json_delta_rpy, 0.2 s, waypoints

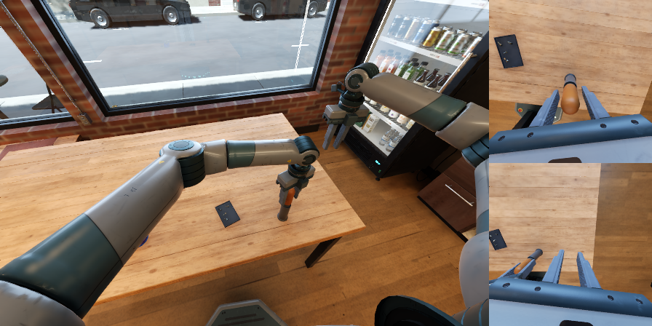R 631 -419 308, 0 0 -100, -2 -100 0, 32. L 506 -237 157, 0 0 -100, 38 -93 0, 56. Base. Camera 136 -14 780, 68 -9 -73, -13 -99 0

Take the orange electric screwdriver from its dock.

{"right": {"position": {"x": 0.0, "y": -0.1, "z": -0.1}}, "left": {"position": {"x": -0.3, "y": -0.6, "z": -0.9}, "rotation": {"roll": -0.1, "pitch": -0.1, "yaw": 0.0}}}
